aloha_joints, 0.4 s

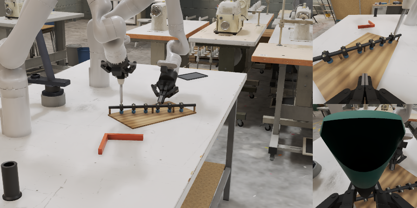R joints 43 33 42 128 -75 77 -24, 324 -31 933, -20 74 -65, 97 26 0, 30. L joints 1 57 14 119 97 -67 -3, 436 137 789, 1 -82 -58, -100 -1 -1, 0. Camera 946 -1486 1326, -30 90 -31, 95 32 1
[0.017, 0.993, 0.247, 2.082, 1.695, -1.175, -0.057, 0.00, 0.755, 0.578, 0.740, 2.228, -1.308, 1.336, -0.413, 0.35]

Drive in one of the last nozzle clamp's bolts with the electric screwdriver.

[0.025, 1.009, 0.248, 2.082, 1.682, -1.157, -0.050, 0.00, 0.757, 0.582, 0.737, 2.230, -1.314, 1.333, -0.410, 0.00]
